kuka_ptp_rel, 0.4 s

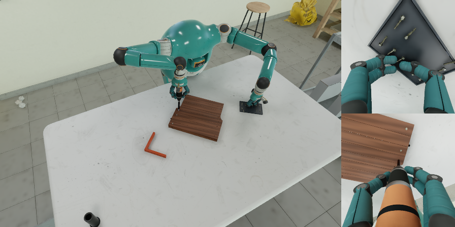R joints 139 97 -99 135 -71 83 4, 373 -258 169, 1 1 -100, -51 -86 -1, 26, tips 0 -22 145, 12 21 146, -12 20 146. L joints 96 60 -71 90 -93 93 -33, 528 225 4, -14 12 -98, 7 -99 -13, 4, tips 0 11 130, 12 -10 131, -12 -10 131. Torso joints 372. Base. Camera 1151 -687 1065, -58 27 -77, 44 90 -1

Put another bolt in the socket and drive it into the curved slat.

R: PTP_REL {A1 -0.68, A2 0.01, A3 -0.23, A4 0.36, A5 -0.74, A6 -0.65, A7 0.18}
R: GRIP(10.4)
L: PTP_REL {A1 0.07, A2 -0.14, A3 -0.04, A4 -0.25, A5 0.08, A6 0.15, A7 -0.07}
L: GRIP(0.0)
L: SET_thumb({thumb_x 0.0, thumb_y -4.0, thumb_z -3.4})
L: SET_index({index_x 0.0, index_y 2.9, index_z -1.2})
L: SET_middle({middle_x 0.0, middle_y 2.9, middle_z -1.2})
